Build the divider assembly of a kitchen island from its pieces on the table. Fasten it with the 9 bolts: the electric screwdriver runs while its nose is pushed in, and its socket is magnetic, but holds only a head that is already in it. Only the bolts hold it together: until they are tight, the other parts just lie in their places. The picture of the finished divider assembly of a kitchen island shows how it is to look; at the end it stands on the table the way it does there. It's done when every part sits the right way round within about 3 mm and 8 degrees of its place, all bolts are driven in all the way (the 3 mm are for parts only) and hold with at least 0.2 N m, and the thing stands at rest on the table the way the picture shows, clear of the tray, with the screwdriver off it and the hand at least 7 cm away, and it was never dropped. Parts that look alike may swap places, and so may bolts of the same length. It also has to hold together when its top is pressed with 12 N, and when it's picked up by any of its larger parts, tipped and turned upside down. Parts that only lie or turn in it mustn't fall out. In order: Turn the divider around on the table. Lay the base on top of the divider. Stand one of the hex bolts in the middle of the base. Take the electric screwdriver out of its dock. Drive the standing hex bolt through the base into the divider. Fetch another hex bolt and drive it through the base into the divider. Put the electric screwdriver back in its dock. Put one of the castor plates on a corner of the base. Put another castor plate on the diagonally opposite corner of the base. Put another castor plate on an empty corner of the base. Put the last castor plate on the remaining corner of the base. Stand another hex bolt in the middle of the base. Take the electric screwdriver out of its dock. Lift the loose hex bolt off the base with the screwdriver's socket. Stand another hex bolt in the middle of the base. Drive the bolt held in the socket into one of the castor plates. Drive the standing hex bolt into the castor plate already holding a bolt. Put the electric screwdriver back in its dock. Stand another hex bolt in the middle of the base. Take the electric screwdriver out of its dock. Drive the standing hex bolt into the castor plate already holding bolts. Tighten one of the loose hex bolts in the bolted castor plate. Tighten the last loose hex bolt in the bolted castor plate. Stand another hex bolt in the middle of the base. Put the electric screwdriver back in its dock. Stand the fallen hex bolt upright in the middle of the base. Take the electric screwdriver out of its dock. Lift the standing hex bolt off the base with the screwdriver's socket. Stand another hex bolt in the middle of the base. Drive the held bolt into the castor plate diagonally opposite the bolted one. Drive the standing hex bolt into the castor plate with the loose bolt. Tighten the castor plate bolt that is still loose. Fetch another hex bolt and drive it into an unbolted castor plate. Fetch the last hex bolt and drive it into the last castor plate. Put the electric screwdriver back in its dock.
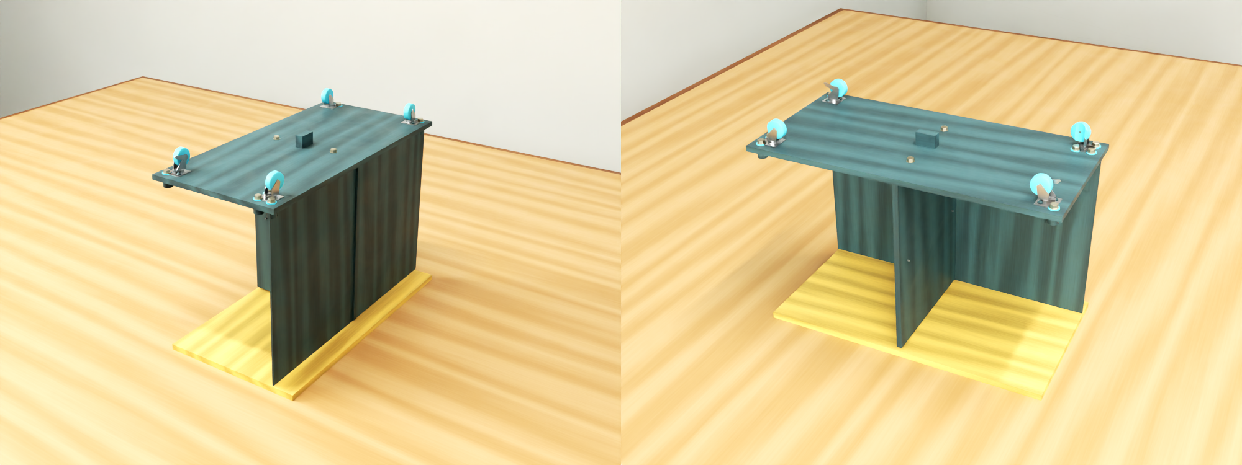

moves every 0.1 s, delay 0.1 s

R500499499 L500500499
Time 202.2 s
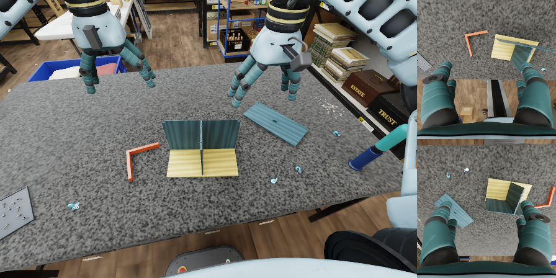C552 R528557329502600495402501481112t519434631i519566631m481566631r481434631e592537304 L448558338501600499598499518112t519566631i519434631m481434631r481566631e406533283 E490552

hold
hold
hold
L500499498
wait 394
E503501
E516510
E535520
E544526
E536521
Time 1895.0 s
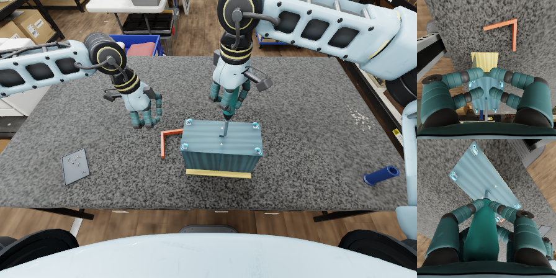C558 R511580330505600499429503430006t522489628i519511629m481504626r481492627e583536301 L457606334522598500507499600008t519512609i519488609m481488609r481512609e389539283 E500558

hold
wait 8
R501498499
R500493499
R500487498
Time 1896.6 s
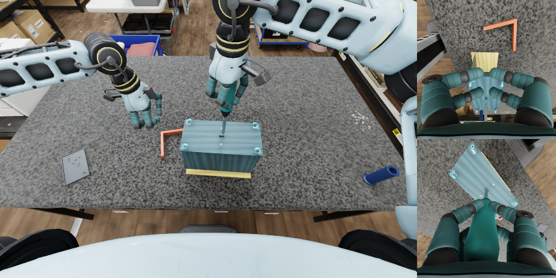C558 R508576329505600499429503430006t522489628i519511629m481504626r481492627e580534301 L457606334521598500507499600008t519512609i519488609m481488609r481512609e389539283 E500558

R466491488
R471492489
R481494492
hold
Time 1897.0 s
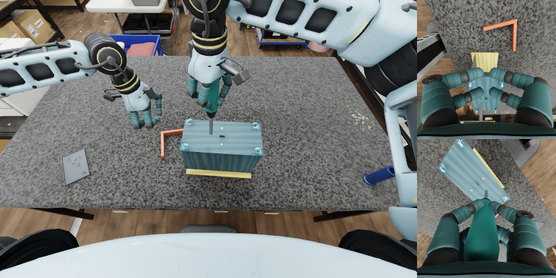C558 R498573325506600499429504430006t522489628i519511629m481504626r481492627e572532303 L457606334522598500507499600008t519512609i519488609m481488609r481512609e389539283 E500558

hold
hold
hold
hold
hold
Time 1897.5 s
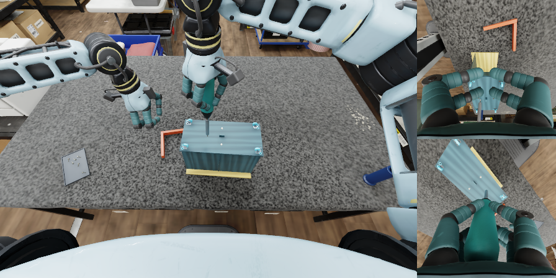C558 R496573325505600499429503430006t522489628i519511629m481504626r481492627e569531303 L457606334522598500507499600008t519512609i519488609m481488609r481512609e389539283 E500558

hold
hold
hold
hold
hold
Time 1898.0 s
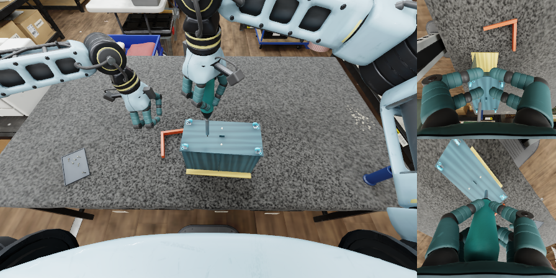C558 R496573325505600499429503430006t522489628i519511629m481504626r481492627e569531303 L457606334522598500507499600008t519512609i519488609m481488609r481512609e389539283 E500558

hold
hold
hold
hold
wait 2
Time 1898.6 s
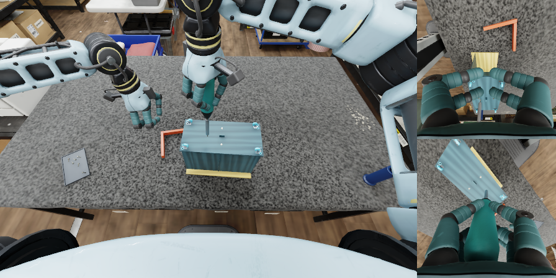C558 R496573325505600499429503430006t522489628i519511629m481504626r481492627e569531303 L457606334522598500507499600008t519512609i519488609m481488609r481512609e389539283 E500558

hold
hold
hold
hold
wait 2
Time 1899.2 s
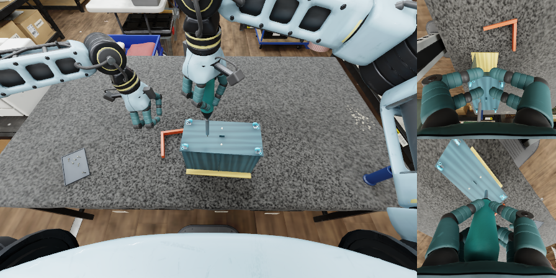C558 R496573325505600499429503430006t522489628i519511629m481504626r481492627e569531303 L457606334522598500507499600008t519512609i519488609m481488609r481512609e389539283 E500558

hold
hold
hold
hold
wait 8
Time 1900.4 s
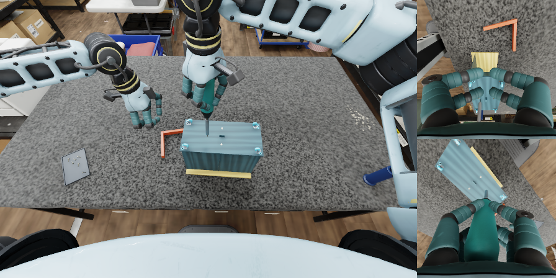C558 R496573325505600499429503430006t522489628i519511629m481504626r481492627e569531303 L457606334522598500507499600008t519512609i519488609m481488609r481512609e389539283 E500558

hold
hold
hold
hold
hold
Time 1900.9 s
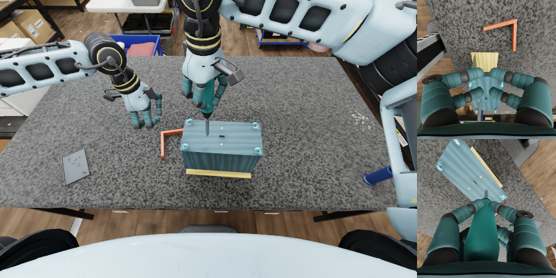C558 R496573325505600499429503430006t522489628i519511629m481504626r481492627e569531303 L457606334522598500507499600008t519512609i519488609m481488609r481512609e389539283 E500558

hold
hold
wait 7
R504497499
R513493499
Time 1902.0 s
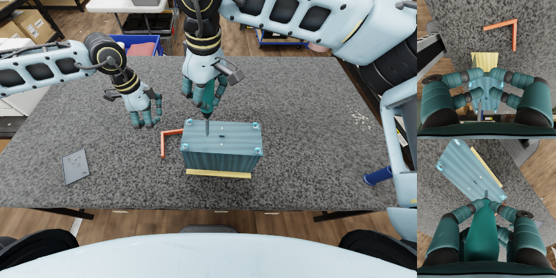C558 R496573325505600499429503430006t522489628i519511629m481504626r481492627e569531303 L457606334522598500507499600008t519512609i519488609m481488609r481512609e389539283 E500558

R525488500
R541484502
R554484505
R562487506
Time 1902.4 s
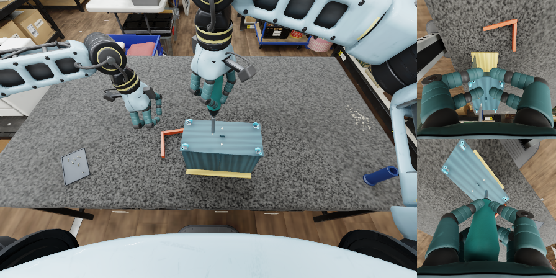C558 R502570325505600500429503430006t522489628i519511629m481504626r481492627e575531302 L457606334522598500507499600008t519512609i519488609m481488609r481512609e389539283 E500558

R567492507
R569496507
R570498506
R570498506500499499500
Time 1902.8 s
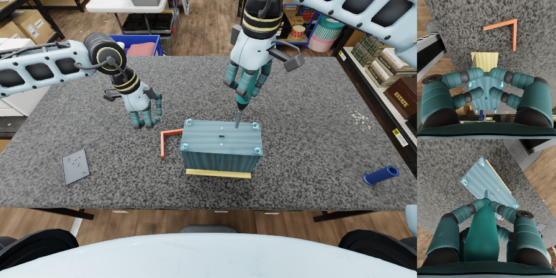C558 R522567328505600500429503430006t522489628i519511629m481504626r481492627e590532296 L457606334522598500507499600008t519512609i519488609m481488609r481512609e389539283 E500558

R569497507
R569497507
R568498506
R568499505e530506468
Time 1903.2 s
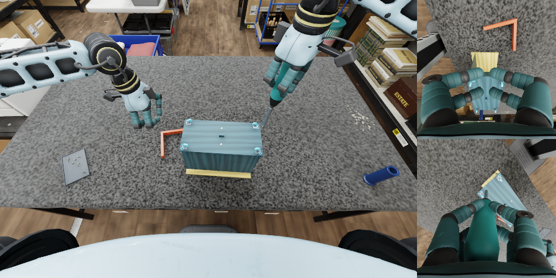C558 R544567331505600500430503429006t522489628i519511629m481504626r481492627e604535287 L457606334522598500507499600008t519512609i519488609m481488609r481512609e389539283 E500558

R563500504 Le502497501
R552500504
R537499503
R522499501
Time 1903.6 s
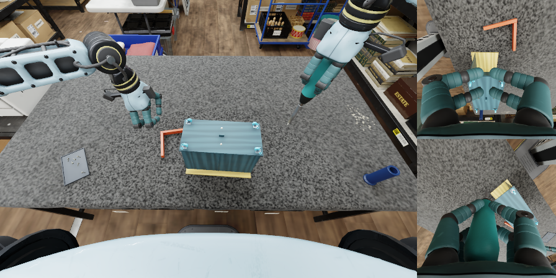C558 R564567333505600500430503429006t522489628i519511629m481504626r481492627e613537278 L457605334522598500507499600008t519512609i519488609m481488609r481512609e389538283 E500558

R510499500
R503499499500500500500
hold
hold
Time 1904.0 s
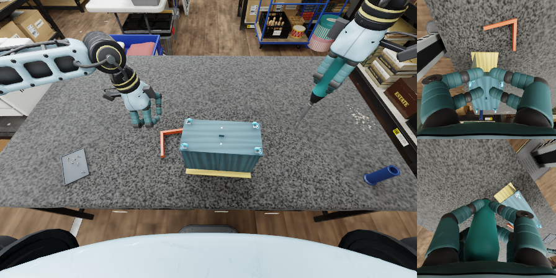C558 R569567333505600500430503429006t522489628i519511629m481504626r481492627e615538275 L457605334522598500507499600008t519512609i519488609m481488609r481512609e389538283 E500558

hold
hold
hold
hold
hold
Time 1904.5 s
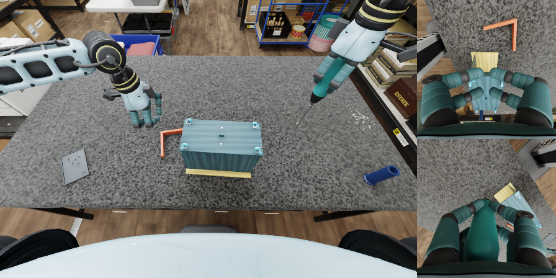C558 R569567333505600500430503429006t522489628i519511629m481504626r481492627e615538275 L457605334521598500507499600008t519512609i519488609m481488609r481512609e389538283 E500558

hold
hold
hold
hold
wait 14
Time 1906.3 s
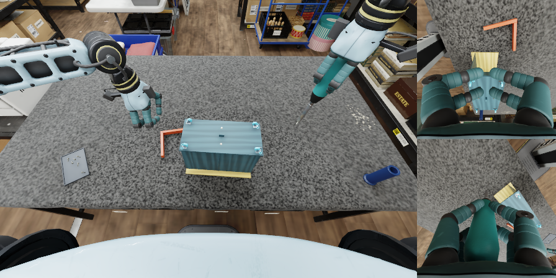C558 R569567333505600500430503429006t522489628i519511629m481504626r481492627e615538275 L457605334521598500507499600008t519512609i519488609m481488609r481512609e389538283 E500558

hold
hold
hold
hold
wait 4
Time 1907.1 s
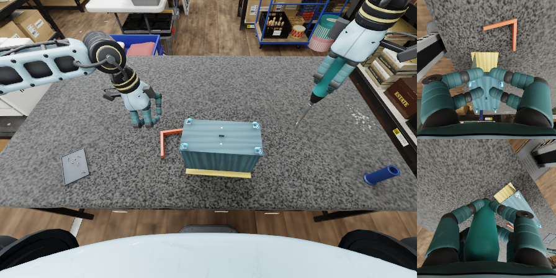C558 R569567333505600500430503429006t522489628i519511629m481504626r481492627e615538275 L457605334521598500507499600008t519512609i519488609m481488609r481512609e389538283 E500558

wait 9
L499500499
L490501497500503500500
L477503496500506500500
L460505492500510501500
L447507490500514501500
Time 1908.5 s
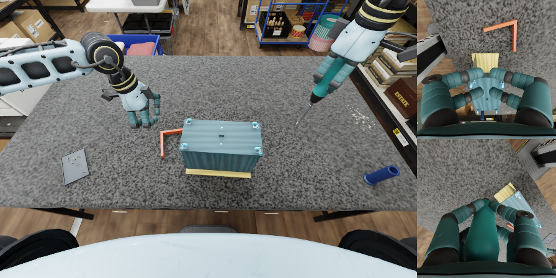C558 R569567333505600500430503429006t522489628i519511629m481504626r481492627e614538275 L455606333521598499509499600008t519512609i519488609m481488609r481512609e387539281 E500558

L437508488500516501500
L433509488501517501500e478508466
L430509488501517502500
L430509489501518502500
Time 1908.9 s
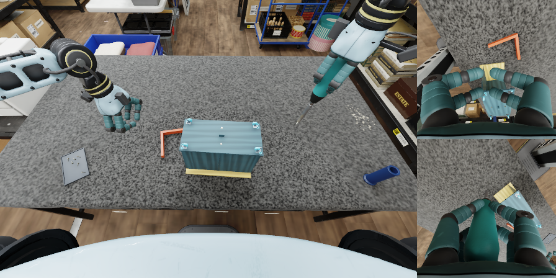C558 R569567333505600500430503429006t522489628i519511629m481504626r481492627e615538275 L437608330521598496525499597008t519512609i519488609m481488609r481512609e380542271 E500558

L429510488500518502500
L429510488500518502500
L430511488500518502500
L432513488501518503500
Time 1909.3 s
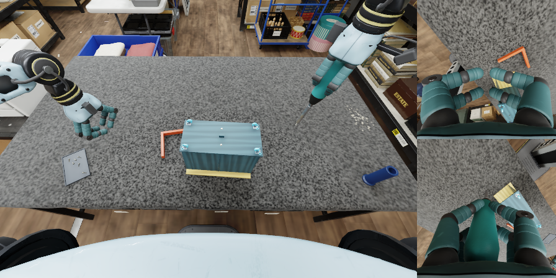C558 R569568333505600500430503429006t522489628i519511629m481504626r481492627e615538275 L415613327519598493543498590008t519512609i519488609m481488609r481512609e375546261 E500558

L435518489501518503500
L438523489501518502500
L442529490500514502500
L447535491500510502500
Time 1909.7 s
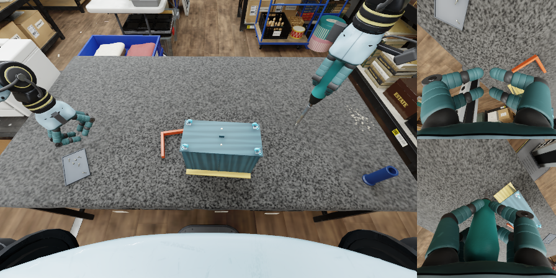C558 R569568333505600500430503429006t522489628i519511629m481504626r481492627e615538275 L394618324515598491560498580008t519512609i519488609m481488609r481512609e373548254 E500558

L451541491
L456546491
L459551491501501501500
L461555492
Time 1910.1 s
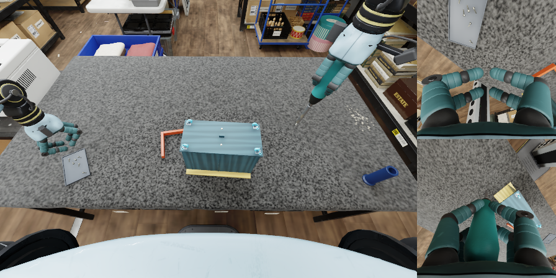C558 R569568333505600500430503429006t522489628i519511629m481504626r481492627e615538275 L378630321514598489567499575008t519512609i519488609m481488609r481512609e373550254 E500558

L463559493
L464560493e511516529
L468559495
L472555496
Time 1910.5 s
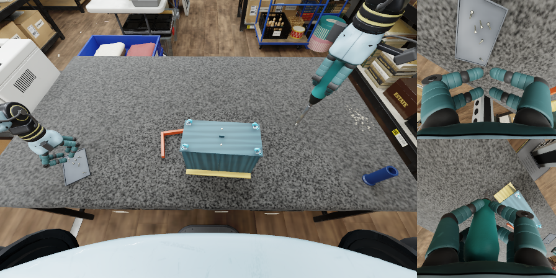C558 R569568333505600500430503429006t522489628i519511629m481504626r481492627e615538275 L366648319515598489567499574008t519512609i519488609m481488609r481512609e375554260 E500558

L480548497
L489540498
L495527499
L499515500
